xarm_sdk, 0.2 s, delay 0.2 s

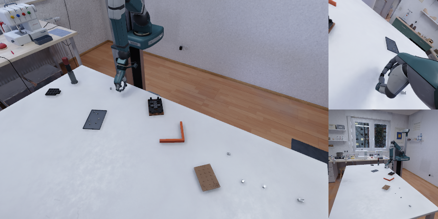R 154 -395 24, 13 0 -99, 0 -100 0, 4, tips 18 32 106, 18 59 108, 6 44 69. Base. Camera 847 -1065 780, -34 62 -71, 87 50 2
arm.set_servo_cartesian([153.9, -395.5, 24.1, -179.9, -7.6, 0.2])
arm.set_gripper_position(36)
arm.move_thumb(17.8, 32.3, 106.0)
arm.move_index(18.2, 58.6, 107.9)
arm.move_middle(6.2, 44.1, 68.5)
base.move(0.0, 0.0, 0.0)

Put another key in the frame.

arm.set_servo_cartesian([77.7, -443.4, 35.8, -179.8, -9.3, -12.8])
arm.set_gripper_position(15)
arm.move_thumb(17.8, 33.3, 106.0)
arm.move_index(18.5, 56.6, 106.8)
arm.move_middle(6.2, 44.2, 68.5)
